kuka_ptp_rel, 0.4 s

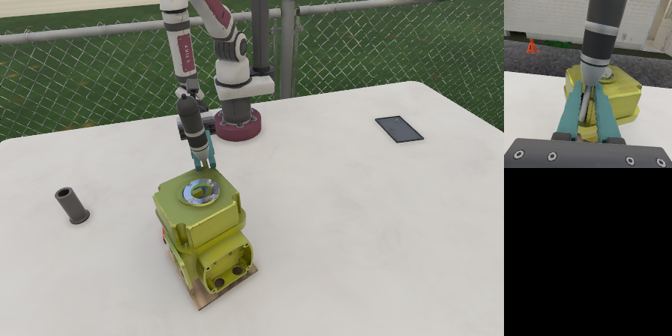R joints 38 34 144 110 96 -28, 423 -133 205, 99 4 -15, 4 -100 0, 17. Camera 866 -125 561, -74 15 -65, 22 97 -4

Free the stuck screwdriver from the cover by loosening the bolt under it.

PTP_REL {A1 -0.33, A2 -0.01, A3 0.16, A4 0.54, A5 0.16, A6 -0.23}
GRIP(0.0)
